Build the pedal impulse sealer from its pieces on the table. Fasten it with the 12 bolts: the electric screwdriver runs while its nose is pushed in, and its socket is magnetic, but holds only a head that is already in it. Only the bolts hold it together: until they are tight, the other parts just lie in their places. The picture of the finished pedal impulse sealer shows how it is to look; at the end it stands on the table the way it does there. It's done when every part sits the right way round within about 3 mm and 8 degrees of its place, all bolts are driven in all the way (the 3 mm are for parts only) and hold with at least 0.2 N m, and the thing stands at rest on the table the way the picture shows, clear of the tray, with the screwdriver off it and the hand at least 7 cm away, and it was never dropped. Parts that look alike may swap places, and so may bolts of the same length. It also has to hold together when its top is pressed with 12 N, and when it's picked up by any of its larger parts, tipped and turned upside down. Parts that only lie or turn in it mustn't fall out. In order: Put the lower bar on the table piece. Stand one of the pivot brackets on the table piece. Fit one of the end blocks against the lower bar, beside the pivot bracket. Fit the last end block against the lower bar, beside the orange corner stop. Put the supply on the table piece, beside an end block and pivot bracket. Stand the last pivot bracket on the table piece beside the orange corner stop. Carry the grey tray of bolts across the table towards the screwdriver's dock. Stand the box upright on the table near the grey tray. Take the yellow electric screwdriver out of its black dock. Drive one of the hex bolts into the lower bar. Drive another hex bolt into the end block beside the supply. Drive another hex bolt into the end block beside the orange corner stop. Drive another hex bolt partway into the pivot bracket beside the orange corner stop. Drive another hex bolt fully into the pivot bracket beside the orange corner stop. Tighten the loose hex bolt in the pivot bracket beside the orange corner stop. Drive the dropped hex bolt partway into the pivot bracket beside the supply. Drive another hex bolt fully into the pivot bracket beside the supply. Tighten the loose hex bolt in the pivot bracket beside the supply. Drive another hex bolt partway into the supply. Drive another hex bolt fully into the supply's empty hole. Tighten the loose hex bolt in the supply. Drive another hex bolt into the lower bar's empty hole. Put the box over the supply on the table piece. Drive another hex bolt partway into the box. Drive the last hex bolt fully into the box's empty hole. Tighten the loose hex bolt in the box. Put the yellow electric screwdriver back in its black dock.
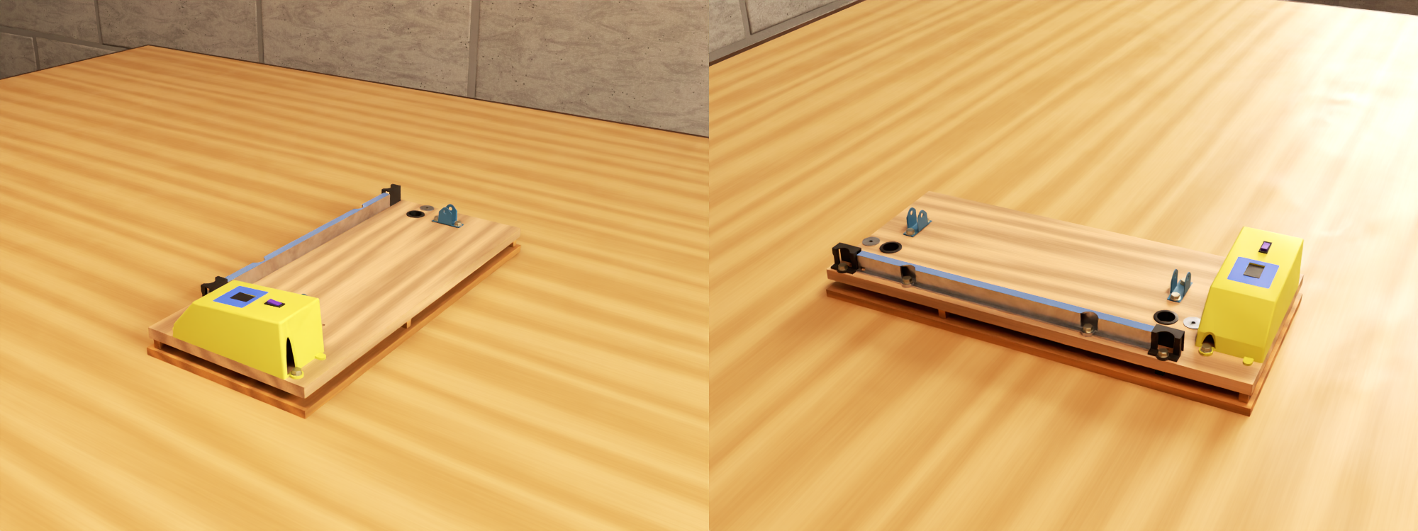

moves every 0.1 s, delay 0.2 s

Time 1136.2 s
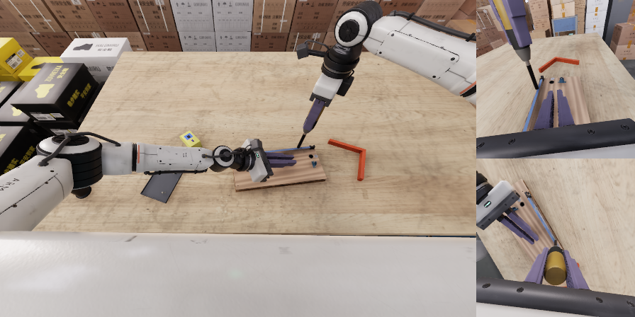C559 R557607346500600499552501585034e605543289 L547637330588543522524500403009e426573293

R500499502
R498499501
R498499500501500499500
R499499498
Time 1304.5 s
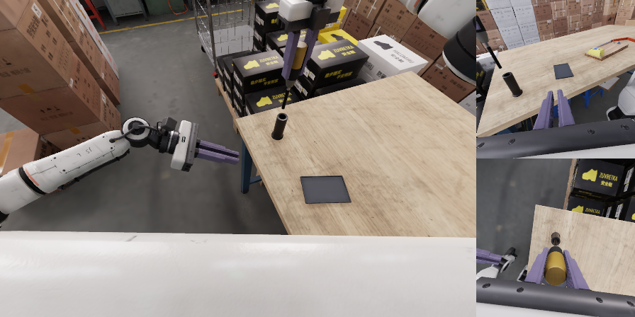C559 R540581368500600499593500536034e575525302 L500618321590543496496500400010e390576268

R502522497
R500525499
R500527500
R499528500e501511500
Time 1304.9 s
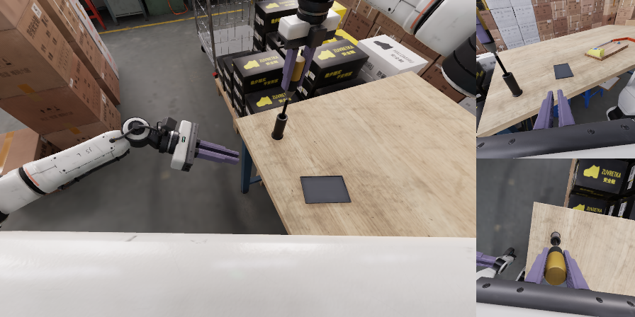C559 R541590366500600499593500536034e579530302 L500618321590543496496499400010e390576268

R500528500
R500526500
R500525499
R500521499
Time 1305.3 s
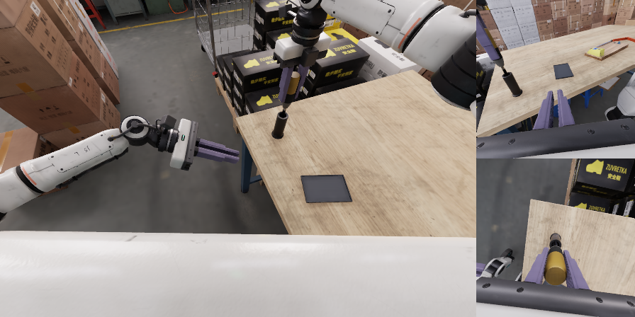C559 R541601367500600499593500536034e579534302 L500616321590543496496500400010e389575268

R500514500
R500509500
R500506499
R501504500
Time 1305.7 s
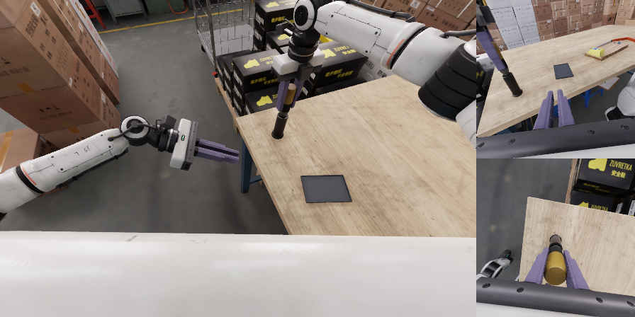C559 R541610366500600499593500536034e578539302 L500616321590543496496500400010e389575268

R500502501
R500501500
hold
hold
